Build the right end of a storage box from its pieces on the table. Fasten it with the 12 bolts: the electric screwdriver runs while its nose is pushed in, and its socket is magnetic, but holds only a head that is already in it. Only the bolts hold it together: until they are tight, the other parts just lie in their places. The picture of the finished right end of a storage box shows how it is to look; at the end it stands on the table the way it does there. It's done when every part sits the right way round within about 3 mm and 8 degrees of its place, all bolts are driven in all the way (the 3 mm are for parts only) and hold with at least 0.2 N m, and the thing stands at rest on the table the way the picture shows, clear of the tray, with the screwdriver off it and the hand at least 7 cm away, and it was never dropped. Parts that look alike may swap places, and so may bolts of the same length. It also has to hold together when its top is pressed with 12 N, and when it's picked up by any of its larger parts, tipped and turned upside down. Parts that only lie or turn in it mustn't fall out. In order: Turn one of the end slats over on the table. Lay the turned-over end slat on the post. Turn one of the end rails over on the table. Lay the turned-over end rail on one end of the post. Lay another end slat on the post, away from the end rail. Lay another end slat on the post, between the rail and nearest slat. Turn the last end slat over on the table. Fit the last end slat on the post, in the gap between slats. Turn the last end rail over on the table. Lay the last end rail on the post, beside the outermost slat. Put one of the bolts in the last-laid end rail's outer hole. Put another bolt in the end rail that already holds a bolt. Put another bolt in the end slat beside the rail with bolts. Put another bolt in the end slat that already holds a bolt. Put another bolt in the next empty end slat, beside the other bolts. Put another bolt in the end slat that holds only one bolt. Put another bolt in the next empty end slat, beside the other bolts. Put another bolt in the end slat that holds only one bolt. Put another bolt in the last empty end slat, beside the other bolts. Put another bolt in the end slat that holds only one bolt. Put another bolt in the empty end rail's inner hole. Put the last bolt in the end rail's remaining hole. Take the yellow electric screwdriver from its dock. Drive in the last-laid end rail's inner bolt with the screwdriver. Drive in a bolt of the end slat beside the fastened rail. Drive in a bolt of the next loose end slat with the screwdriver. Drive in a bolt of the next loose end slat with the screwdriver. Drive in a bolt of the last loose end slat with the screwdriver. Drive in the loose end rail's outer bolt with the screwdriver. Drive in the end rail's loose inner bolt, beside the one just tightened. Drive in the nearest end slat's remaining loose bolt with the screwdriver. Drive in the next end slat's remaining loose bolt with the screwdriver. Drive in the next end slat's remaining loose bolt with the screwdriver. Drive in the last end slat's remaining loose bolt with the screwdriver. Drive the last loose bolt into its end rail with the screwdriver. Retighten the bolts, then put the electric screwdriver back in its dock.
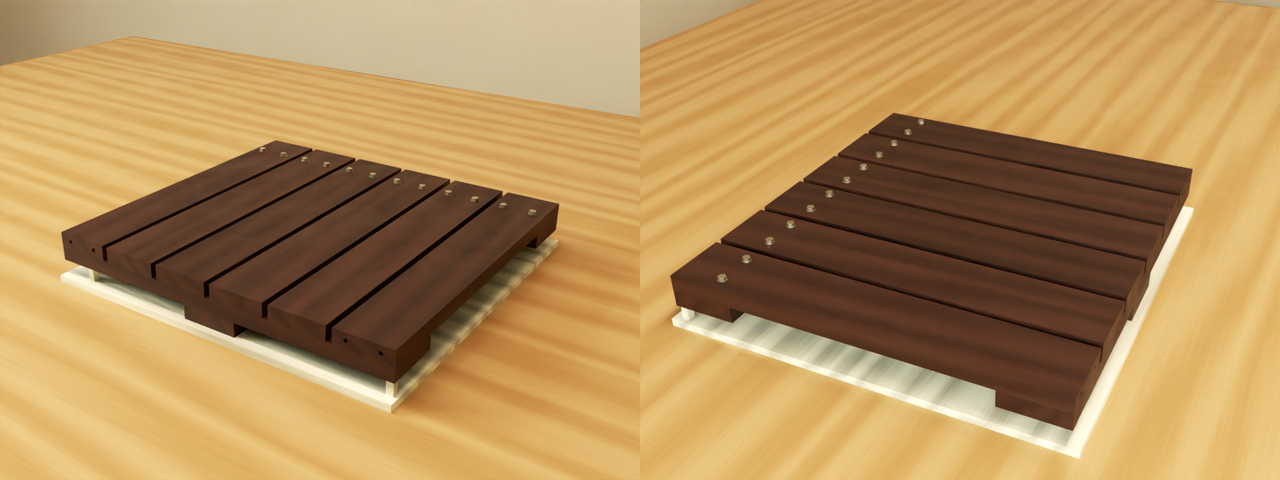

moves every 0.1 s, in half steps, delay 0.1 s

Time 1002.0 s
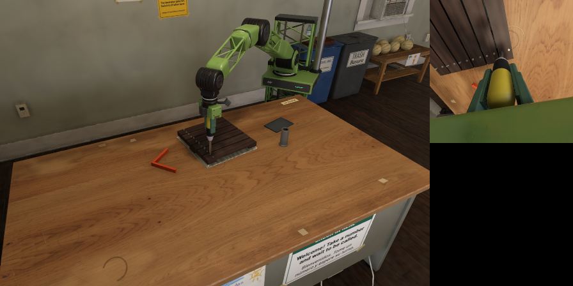C534 R493682533499600500556501417033e547598633

hold
hold
hold
hold
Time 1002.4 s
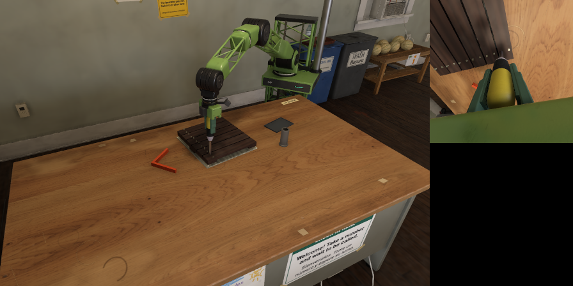C534 R493683533499600500556501417033e547598633

R501510502
R501512502
hold
hold
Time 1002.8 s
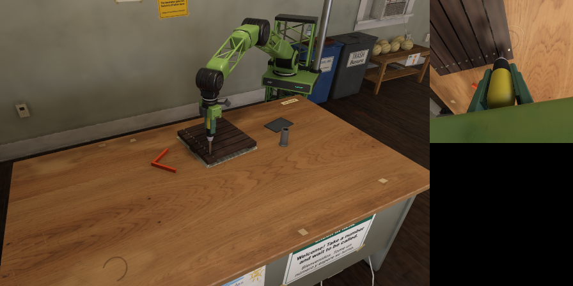C534 R493683533499600500556501417033e547598633

R501512502
hold
hold
R503512500
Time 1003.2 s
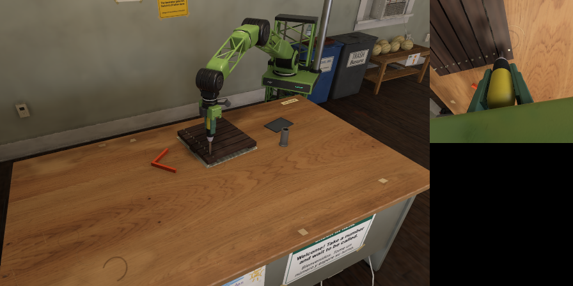C534 R493683534499600500556501417033e547598633

hold
hold
R501510502
hold
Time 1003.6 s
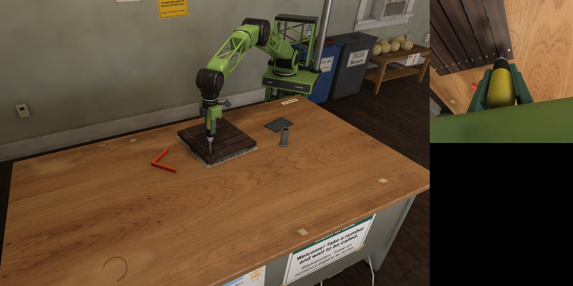C534 R493684533498600500556501417033e547598633

hold
hold
R501512502
hold
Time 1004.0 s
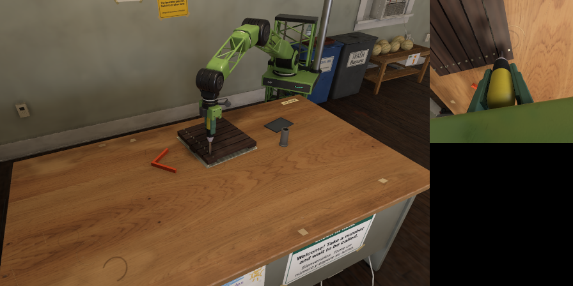C534 R493684533499600500556501417033e547598633

R501512502
hold
R501512502
hold
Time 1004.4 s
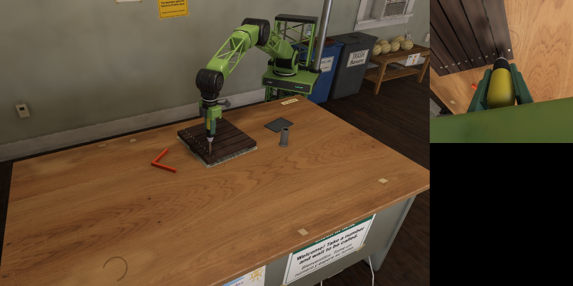C534 R493684534499600500556501417033e547598633

R503514500
hold
R501512502
R501512502
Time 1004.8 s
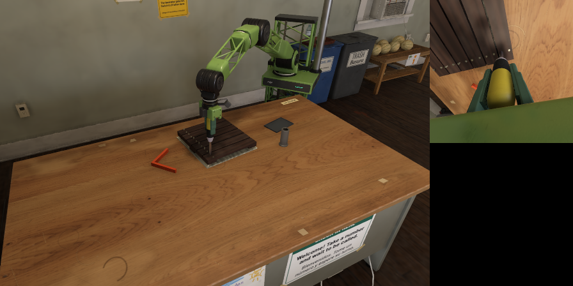C534 R493684533498600500556501417033e547598633

hold
R501514502
hold
hold
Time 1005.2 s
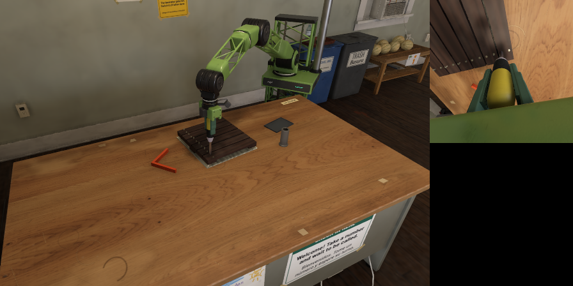C534 R493684534499600500556501417033e547598633

hold
hold
hold
hold
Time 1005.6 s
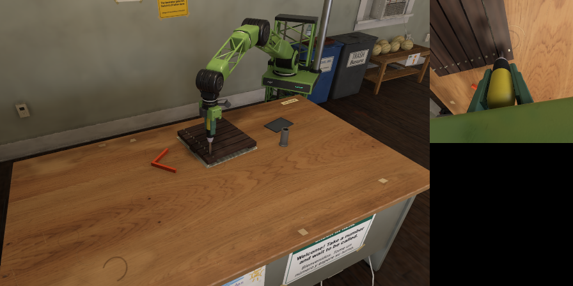C534 R493684534499600500556501417033e547598633

R503514500
hold
hold
hold
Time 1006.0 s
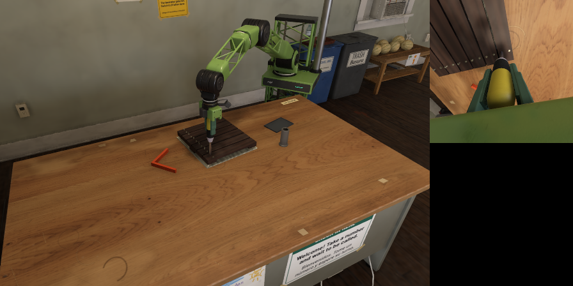C534 R493685534499600501557501418033e547598633

hold
hold
hold
hold
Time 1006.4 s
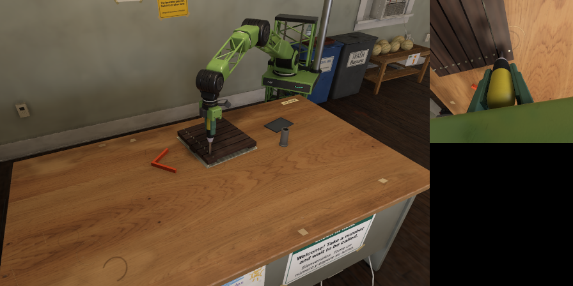C534 R493685534499600501556501417033e547598633

hold
R500508500
R500502500
R500498500
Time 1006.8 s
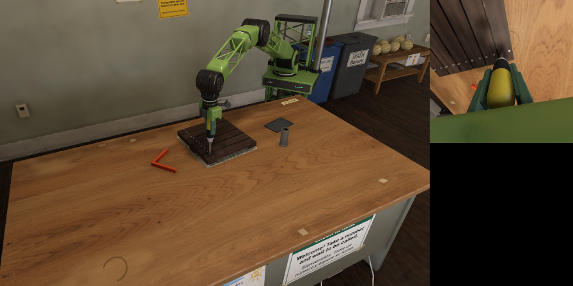C534 R493684534499600501556501417033e547598633

R500498500
R500498500
hold
hold
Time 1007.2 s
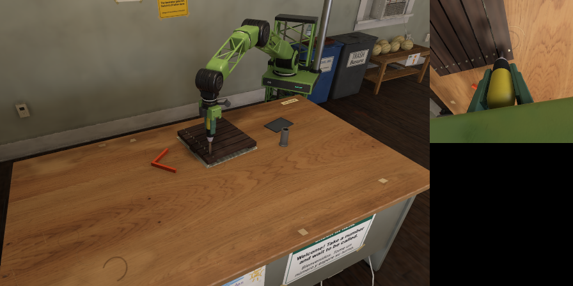C534 R493684533499600501556501417033e547599633

hold
hold
hold
hold
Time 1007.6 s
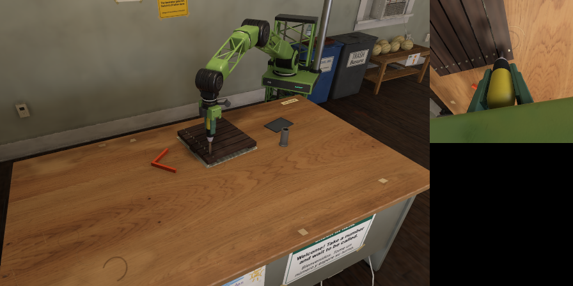C534 R493684533499600501556501417033e547599633

hold
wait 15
R500492503
R499474506
R492462516
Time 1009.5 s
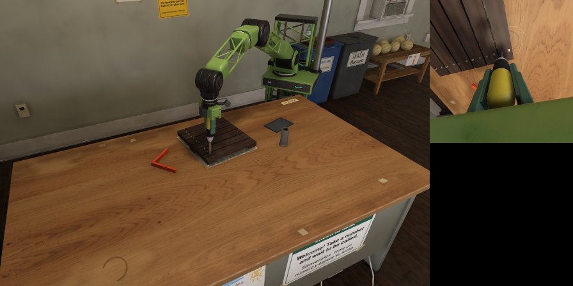C534 R493683534500600501556501417033e547598633

R476474539
R464494553
R469502546
R482506527
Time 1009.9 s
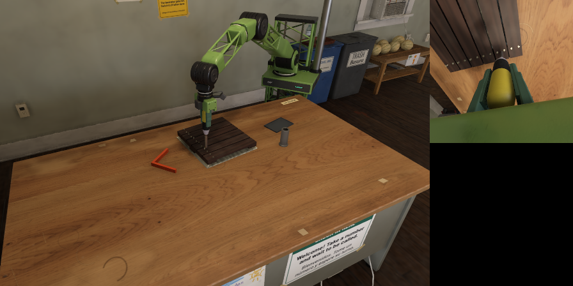C534 R487679542500600501556501417033e545592638

R492512513
R498510504
R500508500
R502506499
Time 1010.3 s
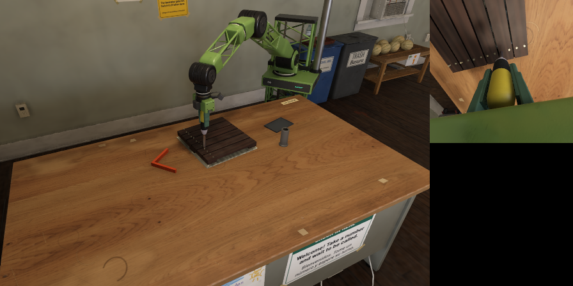C534 R486681545500600501556501417033e543590641

hold
hold
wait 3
R500506500
R500508500
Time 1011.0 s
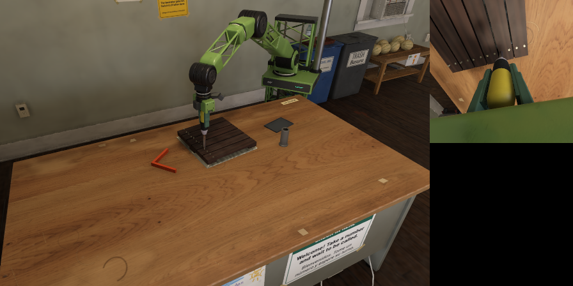C534 R486681545499600501556501417033e543590640

R500510500
R500510500
hold
R500510500
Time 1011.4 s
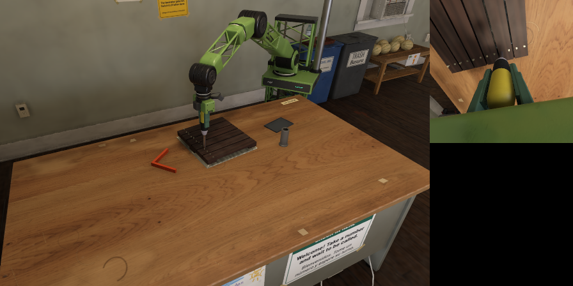C534 R486682545500600501556501417033e543590640

hold
R501510502
R500510500
R500510500
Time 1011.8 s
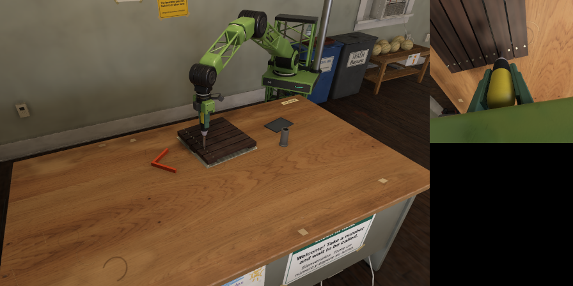C534 R486683545499600501556501417033e543590640

hold
hold
hold
hold
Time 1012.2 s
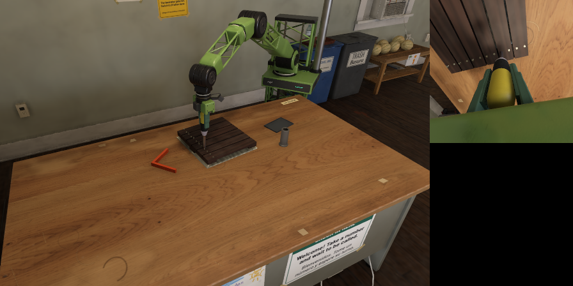C534 R486683545499600501556501417033e543590640

hold
hold
R501510502
hold
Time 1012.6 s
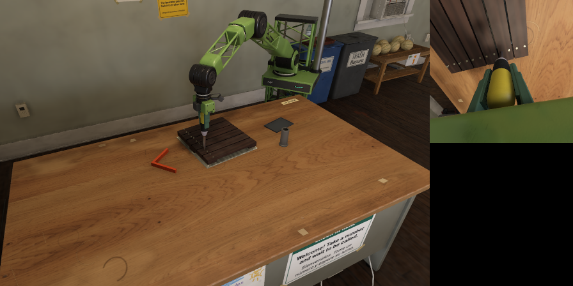C534 R486683544499600501556501417033e543590640

R500510500
R500512500
hold
R501510502
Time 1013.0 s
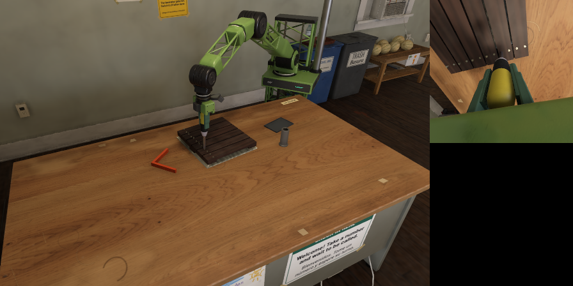C534 R486683544499600501556501417033e543590640

R500512500
hold
R500512500
hold
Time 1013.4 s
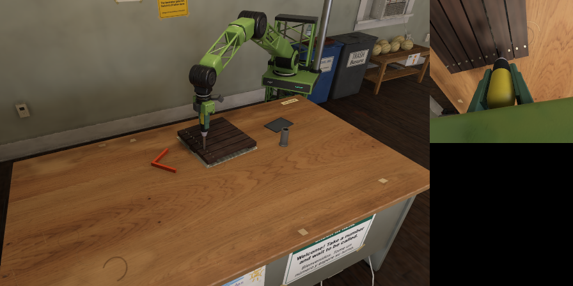C534 R486684544499600501556501417033e543591640

hold
hold
R501512502
hold
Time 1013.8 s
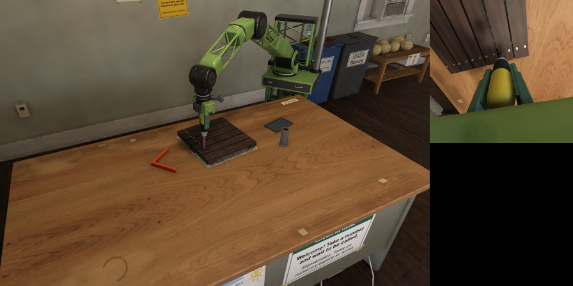C534 R486684544499600501556501417033e543591640

hold
hold
R500512500
hold
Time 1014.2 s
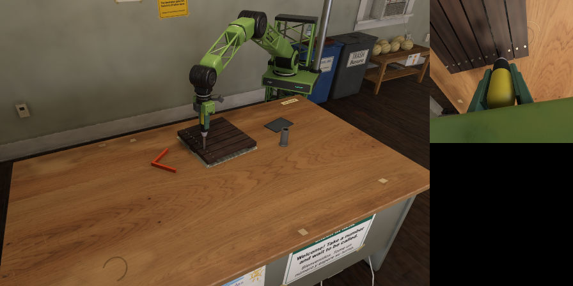C534 R486684545499600501556501417033e543590640

hold
hold
hold
hold
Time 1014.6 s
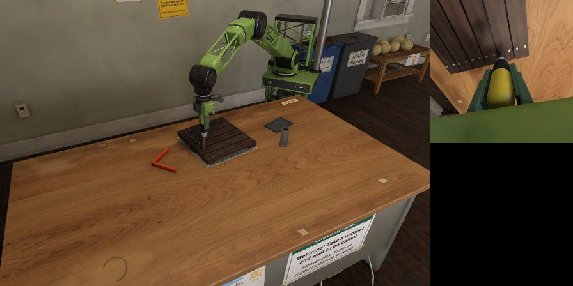C534 R486684545499600501556501417033e543591640

R500512500
hold
hold
hold
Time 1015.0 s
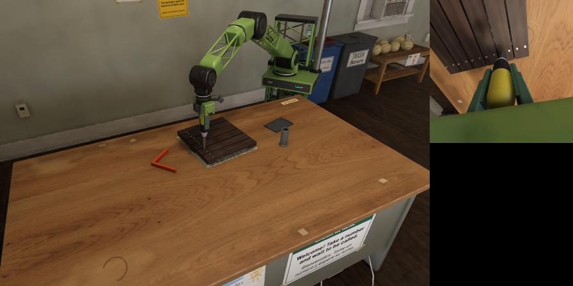C534 R486684544499600501556501417033e543591640

R501512502
hold
hold
R500512500
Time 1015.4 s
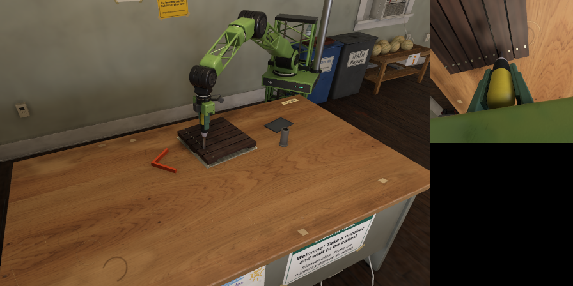C534 R486684545499600501556501417033e543590640

hold
hold
R501514502
hold
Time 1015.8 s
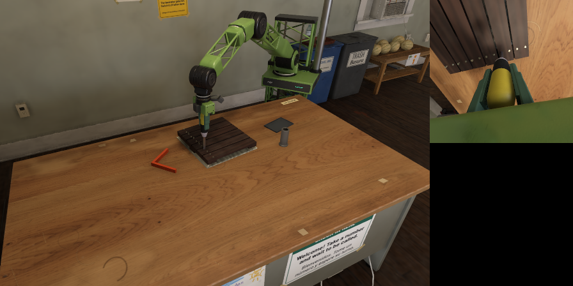C534 R486685545499600501556501417033e543591640

hold
hold
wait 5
R500512500
R500506500
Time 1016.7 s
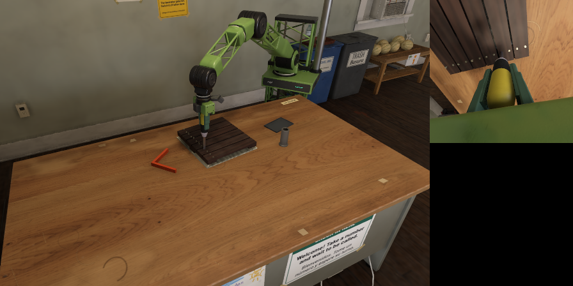C534 R486685545499600501556501417033e543591640

R501500502
R501496502
R501496502
R500496500
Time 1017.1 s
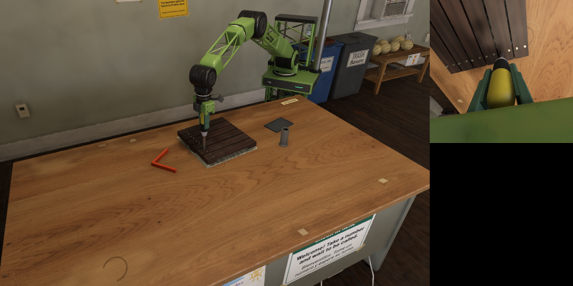C534 R486684545499600501556501417033e543590640

hold
hold
hold
hold
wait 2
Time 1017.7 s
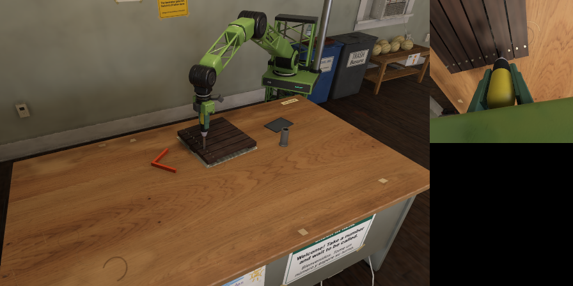C534 R486684544499600501556501417033e543590640

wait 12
R500492503
R499476506
R493464515
R478474535
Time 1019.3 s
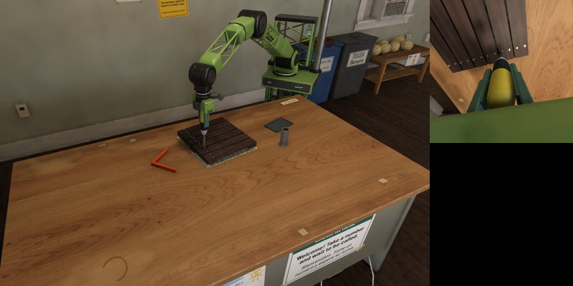C534 R486680545500600501556501417033e543589641

R469490549
R472502547
R481510533
R492512516
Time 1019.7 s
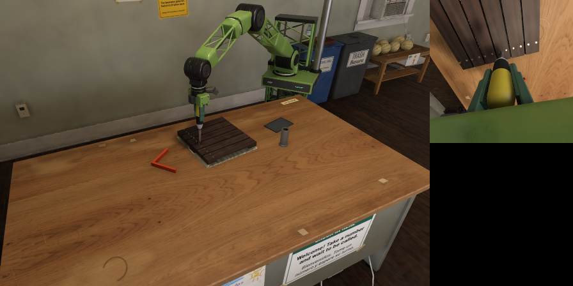C534 R480679554500600501556501417033e540584647

R496508505
R499506498
R500506500
hold
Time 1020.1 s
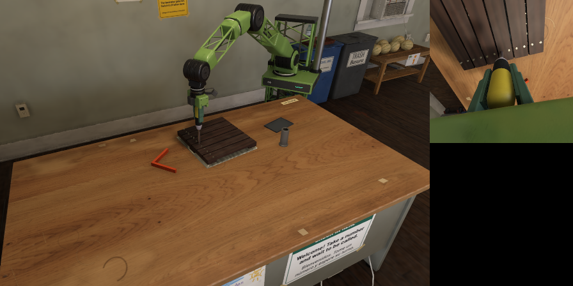C534 R479681556500600501556501417033e540583647

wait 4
R500504500
R500508500
R500510500
hold
